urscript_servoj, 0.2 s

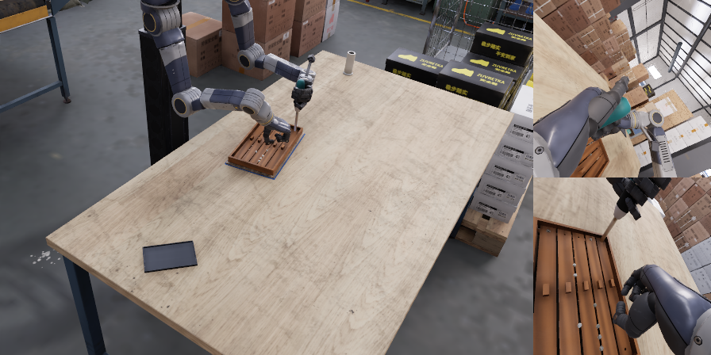R joints 7 28 -5 80 35 -89 -58, 527 -127 65, 0 0 -100, 48 88 0, 4, tips 18 33 106, 18 61 108, 6 44 75, -10 40 66, -21 39 60. L joints 34 18 -42 74 114 -64 0, 490 5 212, -28 -94 21, -96 29 0, 0, tips 65 -96 78, 21 -42 87, 5 -34 77, -11 -31 70, -30 -51 77. Torso joints 575. Base. Camera 1277 -1450 1115, -40 68 -62, 83 55 7
servoj([0.1176, 0.4955, -0.0878, 1.3881, 0.6093, -1.5529, -1.0144]) # right
rq_move(245) # right
set_thumb([0.018, 0.033, 0.106]) # right
set_index([0.018, 0.061, 0.108]) # right
set_middle([0.006, 0.044, 0.075]) # right
set_ring([-0.010, 0.040, 0.066]) # right
set_little([-0.021, 0.039, 0.060]) # right
servoj([0.5856, 0.3186, -0.7286, 1.2932, 1.9899, -1.1130, 0.0051]) # left
rq_move(255) # left
set_thumb([0.065, -0.096, 0.078]) # left
set_index([0.021, -0.042, 0.087]) # left
set_middle([0.005, -0.034, 0.077]) # left
set_ring([-0.011, -0.031, 0.070]) # left
set_little([-0.030, -0.051, 0.077]) # left
set_torso([0.575])
set_base([0.000, 0.000, 0.0000])

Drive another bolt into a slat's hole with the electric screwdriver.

servoj([0.1174, 0.4965, -0.0879, 1.3870, 0.6094, -1.5530, -1.0142]) # right
rq_move(244) # right
set_thumb([0.017, 0.034, 0.106]) # right
set_index([0.018, 0.060, 0.108]) # right
servoj([0.5826, 0.3174, -0.7271, 1.2817, 1.9956, -1.1160, -0.0050]) # left
set_thumb([0.065, -0.095, 0.080]) # left
set_index([0.022, -0.043, 0.081]) # left
set_middle([0.005, -0.036, 0.072]) # left
set_ring([-0.011, -0.032, 0.067]) # left
set_base([0.000, 0.000, -0.0002])
